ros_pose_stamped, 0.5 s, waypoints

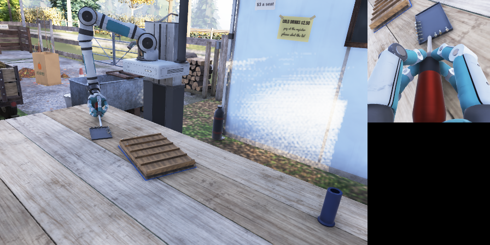R 429 20 812, 41 83 -37, -1 -40 -92, 21, tips 0 -19 145, 19 -6 145, 12 15 145, -10 14 145, -16 -5 146. Base. Camera 1209 1268 1293, -73 -59 -34, -65 76 5
pose: {position: {x: 0.4294, y: 0.0201, z: 0.8124}, orientation: {x: -0.819, y: 0.121, z: -0.174, w: 0.534}}
gripper: {position: 0.0206}
thumb: {thumb_x: 0.0000, thumb_y: -0.0191, thumb_z: 0.1455}
index: {index_x: 0.0186, index_y: -0.0059, index_z: 0.1454}
middle: {middle_x: 0.0117, middle_y: 0.0146, middle_z: 0.1453}
ring: {ring_x: -0.0096, ring_y: 0.0142, ring_z: 0.1452}
little: {little_x: -0.0161, little_y: -0.0054, little_z: 0.1458}
base: {forward: 0.0000, left: 0.0000, turn_left: 0.000}

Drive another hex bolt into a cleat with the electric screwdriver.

pose: {position: {x: 0.4280, y: 0.0166, z: 0.8167}, orientation: {x: -0.822, y: 0.121, z: -0.170, w: 0.529}}
gripper: {position: 0.0059}
thumb: {thumb_x: 0.0030, thumb_y: 0.0030, thumb_z: 0.1314}
index: {index_x: -0.0084, index_y: 0.0074, index_z: 0.1254}
middle: {middle_x: -0.0033, middle_y: -0.0124, middle_z: 0.1233}
ring: {ring_x: 0.0081, ring_y: -0.0088, ring_z: 0.1243}
little: {little_x: 0.0057, little_y: -0.0003, little_z: 0.1318}
base: {forward: 0.0001, left: 0.0002, turn_left: 0.000}
